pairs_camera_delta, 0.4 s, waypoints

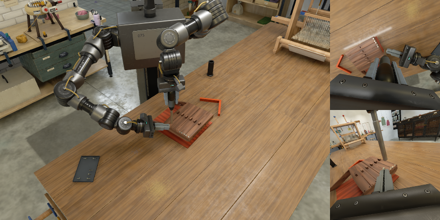R 9 83 1234, 96 4 27, 18 65 -74, 2. L 29 -39 1118, 3 75 67, -98 14 -11, 35. Base. Camera 1008, -3 -75 -66

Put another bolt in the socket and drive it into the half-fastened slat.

R: position x=-1 y=+15 z=-18 rotation rx=+1.4 ry=+5.9 rz=-6.3 grip=-2 | L: position x=-17 y=+6 z=-4 rotation rx=-0.1 ry=+0.0 rz=+0.1 grip=-10 | base forward=+0 left=+0 turn_left=+0.0
